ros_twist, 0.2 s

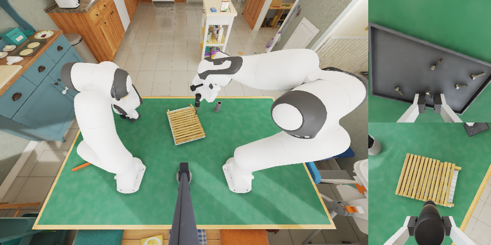R 463 -97 1037, -23 40 -89, 87 50 1, 36. L 471 469 775, 0 0 -100, -31 -95 0, 12. Head 0 60. Camera -93 0 1656, 50 0 -87, 0 -100 0

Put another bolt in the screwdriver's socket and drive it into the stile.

right_twist: {linear: {x: 0.002, y: -0.002, z: -0.013}, angular: {x: 0.00, y: 0.00, z: 0.00}}
right_gripper: {position: 0.026}
left_twist: {linear: {x: 0.000, y: -0.002, z: -0.005}, angular: {x: 0.00, y: 0.00, z: 0.00}}
left_gripper: {position: 0.012}
head: {pan: 0.00, tilt: 0.00}
